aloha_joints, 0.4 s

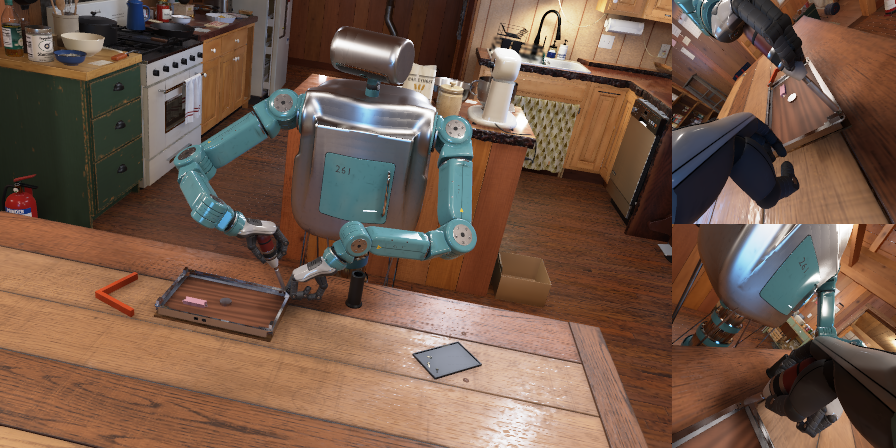R joints 43 49 -45 96 116 -87 -87, 359 -180 146, -16 32 -94, -46 82 35, 25, tips 16 26 124, 23 66 125, 5 66 124. L joints 50 13 -67 92 48 -61 -6, 429 -66 72, 0 0 -100, -33 94 0, 3, tips 17 -34 107, 18 -60 108, 6 -44 74. Torso joints 319. Base. Camera 1664 115 911, -89 -9 -44, -16 98 12
[0.877, 0.229, -1.170, 1.603, 0.844, -1.067, -0.097, 0.03, 0.017, -0.034, 0.107, 0.018, -0.060, 0.108, 0.006, -0.044, 0.074, 0.745, 0.848, -0.791, 1.678, 2.018, -1.516, -1.511, 0.26, 0.016, 0.026, 0.124, 0.023, 0.066, 0.125, 0.005, 0.066, 0.124, 0.319, 0.000, 0.000, 0.000]

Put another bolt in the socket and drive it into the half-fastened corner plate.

[0.877, 0.229, -1.170, 1.602, 0.843, -1.066, -0.097, 0.03, 0.018, -0.035, 0.107, 0.018, -0.059, 0.108, 0.006, -0.044, 0.074, 0.755, 0.851, -0.786, 1.690, 2.024, -1.520, -1.494, 0.11, 0.018, 0.059, 0.111, 0.022, 0.054, 0.122, 0.005, 0.053, 0.119, 0.319, 0.000, 0.000, 0.000]
